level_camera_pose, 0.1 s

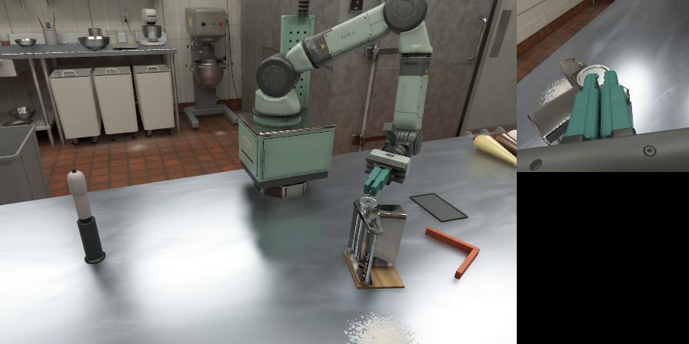R 268 386 709, -60 23 -77, -79 0 61, 6. Camera 579, 1 44 90, 100 -1 0
R567597427440523423421500561006

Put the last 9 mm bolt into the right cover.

R567597427440523423421500561000
